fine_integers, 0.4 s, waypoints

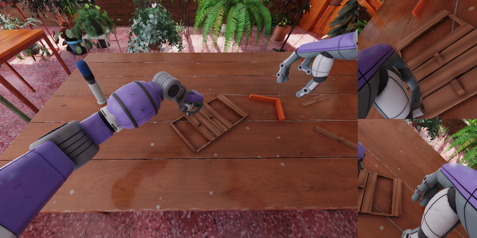R 485 -300 253, 0 0 -100, 98 21 0, 48, tips 15 15 124, 24 78 125, 6 78 125, -10 40 66. L 594 -69 25, 4 -5 -100, -58 81 -6, 0, tips 18 -41 105, 19 -53 107, 6 -45 62, -10 -43 56. Base. Head -1 50. Camera 183 -1 478, 64 -1 -77, -1 -100 0
48463,-29979,25313,19757,24401,15,4775,1507,1534,12412,2383,7825,12514,640,7793,12471,-988,4016,6566,59403,-6881,2491,-9555,29679,-855,0,1778,-4059,10543,1897,-5349,10739,628,-4493,6249,-1014,-4277,5586,0,0,0,-100,8728

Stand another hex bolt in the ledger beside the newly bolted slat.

48472,-29979,25285,19756,24402,14,4743,1511,1578,12412,2382,7840,12515,638,7797,12467,-990,3994,6550,59571,-6878,1440,-9565,29701,-985,0,1791,-4464,10259,1951,-5056,10589,628,-4498,6247,-1012,-4264,5580,7,-17,-1,-125,8728
